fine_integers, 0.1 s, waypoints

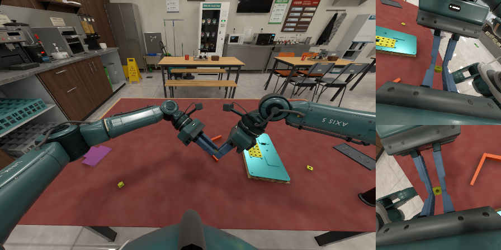R 397 -101 178, 0 50 -87, 87 -43 -24, 18. L 409 -78 181, -48 -75 -45, -88 42 23, 20. Base. Camera 116 2 515, 79 2 -61, 2 -100 0
39676,-10101,17836,-23040,-13425,-3644,1840,40871,-7829,18140,12211,-16743,4623,2005,0,0,0

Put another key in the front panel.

39658,-10085,17849,-23037,-13426,-3653,1151,40811,-7766,18097,12187,-16788,4628,2955,-8,51,0
